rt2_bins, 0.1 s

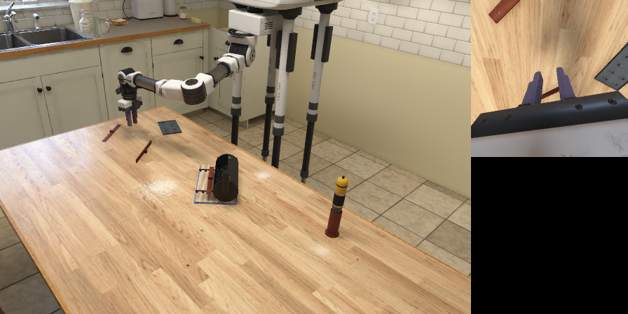R 683 -260 93, -1 0 -100, -95 -33 1, 26. Base. Camera 1487 1293 891, -60 -63 -50, -74 67 4

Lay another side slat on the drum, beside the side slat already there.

0 134 111 126 128 128 137 206 128 128 128
